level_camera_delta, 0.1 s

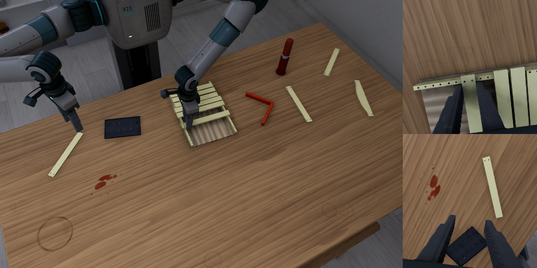R -418 914 671, 0 100 0, -73 0 68, 52. L -35 1093 808, -1 100 0, -35 0 94, 24. Base. Camera 1133, 2 82 57, 100 -2 0

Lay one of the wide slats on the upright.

R500500500 L500500500500500500515 B500500500
